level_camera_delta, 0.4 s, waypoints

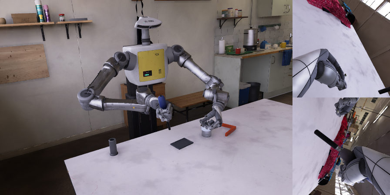R 59 415 962, -6 32 -94, 99 -8 -9, 0, tips 23 64 115, 22 42 72, 6 41 71, -10 35 69. L 261 511 1086, -89 38 -25, -38 -34 86, 0, tips 19 -45 122, 20 -57 123, 7 -48 68, -11 -46 60. Base. Camera 1427, -2 29 96, 100 7 0

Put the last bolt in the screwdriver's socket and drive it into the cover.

R572499487525502473500t501507495i500505490m500508489r498512490 L500500500t501492497i501506498m500500500r500501501 B500500500
